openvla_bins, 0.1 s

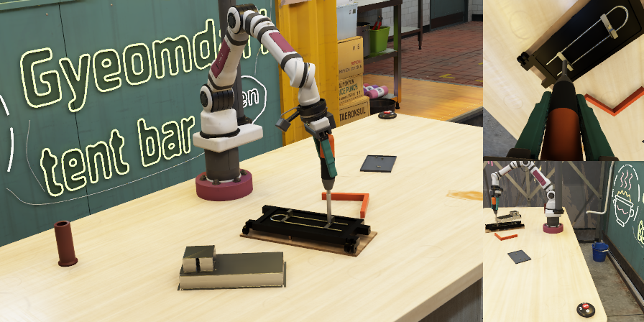R 212 19 1715, 30 89 35, -25 -28 92, 34. Camera 748, -7 -95 -31

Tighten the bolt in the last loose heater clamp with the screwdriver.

124 120 128 128 125 127 77
